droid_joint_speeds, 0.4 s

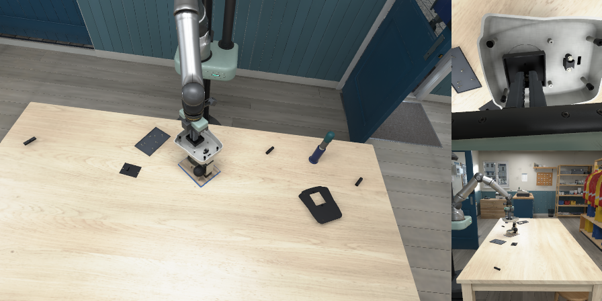R joints 2 38 12 93 -9 49 55, 597 66 972, 1 0 -100, 66 75 1, 6. Torso joints 570. Base. Camera 1219 159 1788, -57 4 -82, -7 99 9

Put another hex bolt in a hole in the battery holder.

[0.01, -0.02, 0.00, 0.07, 0.00, -0.11, -0.01, 1.00, 0.000, 0.000, 0.000, 0.000]
